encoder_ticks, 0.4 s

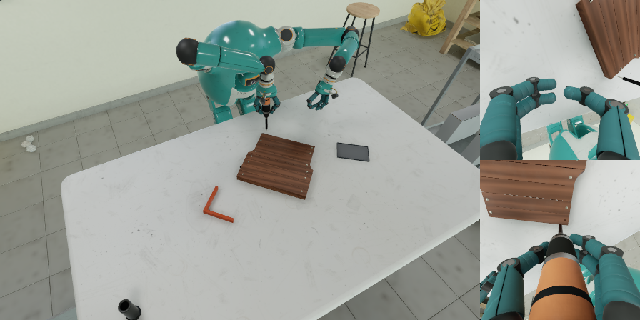R joints 153 58 -107 117 -58 66 27, 412 -52 191, 0 8 -100, -63 -77 -6, 25, tips 0 -22 145, 12 22 146, -12 19 146. L joints 82 87 -46 122 -74 73 -33, 438 199 120, 2 -38 -92, 2 -92 38, 9, tips 0 14 129, 12 -13 130, -12 -13 130. Torso joints 373. Base. Camera 1275 -611 1065, -58 28 -77, 45 89 -1
3786,2707,829,3377,1383,2798,2351,25,0,-22,145,12,22,146,-12,19,146,2979,3039,1524,3440,1209,2881,1670,9,0,14,129,12,-13,130,-12,-13,130,373,0,0,2048

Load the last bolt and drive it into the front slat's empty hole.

3774,2674,822,3382,1355,2813,2383,10,0,-7,139,12,6,141,-12,12,144,3043,3068,1477,3425,1130,3058,1976,10,0,13,129,12,-13,131,-12,-13,130,372,0,0,2048
